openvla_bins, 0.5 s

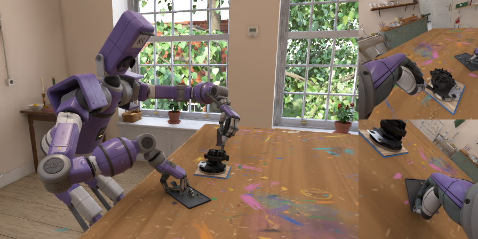R -14 269 1042, 1 97 23, 100 0 -5, 0, tips 17 36 106, 18 58 108, 6 44 74, -10 40 66. L 207 65 1276, -22 97 -9, -66 -8 75, 21, tips 16 -27 124, 24 -62 125, 7 -65 125, -10 -43 56. Base. Camera 1256, -1 -97 -22

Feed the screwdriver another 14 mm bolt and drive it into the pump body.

128 128 128 128 128 128 0 128 128 128 128 128 128 128 128 128 128 128 128 110 129 107 168 136 94 17 127 129 129 128 128 128 128 128 128 128 128 128 128 128 128
